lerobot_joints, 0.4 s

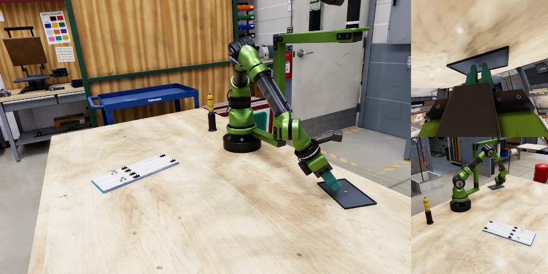R joints -59 43 24 99 22 40 67, -7 493 35, -50 28 -82, -49 -87 0, 13. Camera 621 1013 473, -38 -86 -33, -90 43 -8
{"j1.pos": -58.7, "j2.pos": 43.4, "j3.pos": 23.8, "j4.pos": 99.2, "j5.pos": 22.1, "j6.pos": 40.5, "j7.pos": 67.4, "grip.pos": 14}

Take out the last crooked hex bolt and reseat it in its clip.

{"j1.pos": -60.3, "j2.pos": 48.3, "j3.pos": 22.8, "j4.pos": 89.0, "j5.pos": 11.2, "j6.pos": 53.7, "j7.pos": 60.4, "grip.pos": 14}
